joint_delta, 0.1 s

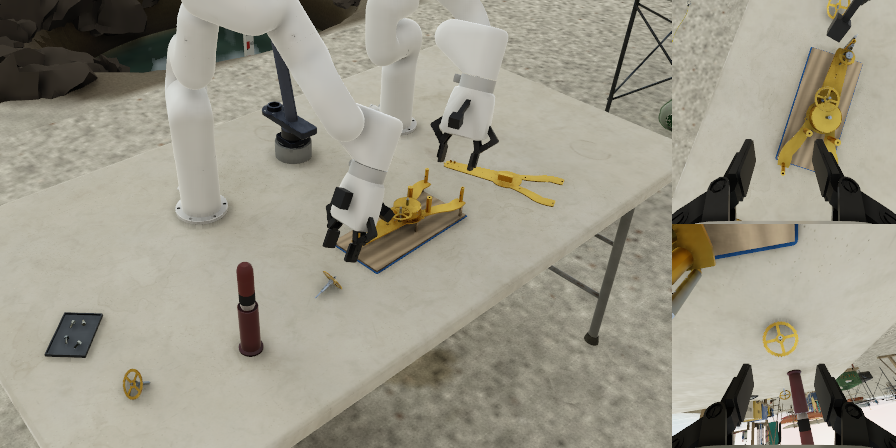R joints 64 11 -41 132 -28 51 -41, 477 -245 101, 9 -48 -87, 99 -6 13, 65. L joints -11 -2 36 130 32 37 -67, 497 73 200, 15 -40 -90, -94 -35 0, 61. Camera 1324 -1012 1020, -60 53 -60, 65 76 2

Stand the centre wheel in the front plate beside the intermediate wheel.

R497506501503501491501500 L500500500500500500500500
